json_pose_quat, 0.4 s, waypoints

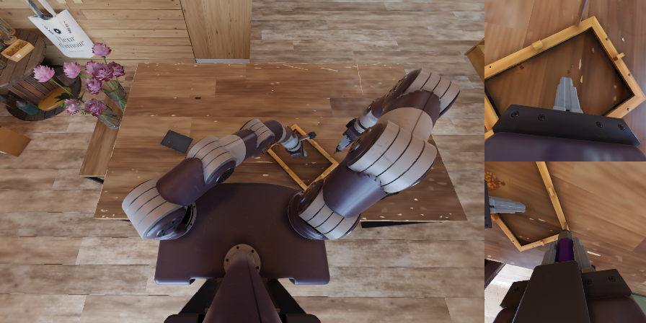R 384 -451 176, 0 0 -100, 50 -86 0, 31. L 390 -306 42, 0 -58 -82, -100 0 0, 0. Base. Head 0 68. Camera -2 -3 910, 38 0 -93, 0 -100 0
{"right": {"position": [0.384, -0.451, 0.176], "rotation": [0.002, -0.966, -0.260, 0.000], "gripper": 0.031}, "left": {"position": [0.390, -0.306, 0.042], "rotation": [0.214, 0.675, -0.673, 0.215], "gripper": 0.000}, "base": [0.000, 0.000, 0.000], "head": [-0.001, 1.185]}

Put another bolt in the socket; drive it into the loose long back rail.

{"right": {"position": [0.384, -0.450, 0.173], "rotation": [0.003, -0.966, -0.260, -0.002], "gripper": 0.000}, "left": {"position": [0.390, -0.306, 0.040], "rotation": [0.212, 0.675, -0.673, 0.213]}}
